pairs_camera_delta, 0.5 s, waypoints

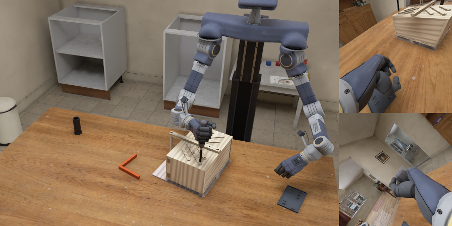R 205 72 1517, 96 11 -26, -28 40 -87, 0, tips 35 64 103, 20 38 68, 5 36 68, -9 33 63, -22 31 61. L 527 278 1717, -22 57 79, 87 -24 42, 4, tips 18 -33 106, 18 -61 108, 7 -44 74, -10 -41 66, -22 -39 59. Base. Camera 1230, 2 -85 -53

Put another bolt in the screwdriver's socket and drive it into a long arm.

R: position x=+1 y=+3 z=+2 rotation rx=-0.1 ry=-0.2 rz=+0.2 thumb thumb_x=-1 thumb_y=+0 thumb_z=+0 index index_x=+1 index_y=+7 index_z=-9 middle middle_x=+0 middle_y=+8 middle_z=-8 ring ring_x=-1 ring_y=+11 ring_z=-10 little little_x=-1 little_y=+10 little_z=-13 | L: position x=+0 y=+0 z=+0 grip=+1 thumb thumb_x=+0 thumb_y=+1 thumb_z=+1 index index_x=+0 index_y=+0 index_z=+0 middle middle_x=+0 middle_y=+0 middle_z=+0 ring ring_x=+0 ring_y=+1 ring_z=+0 little little_x=+0 little_y=+0 little_z=+0 | base forward=+0 left=+0 turn_left=+0.0
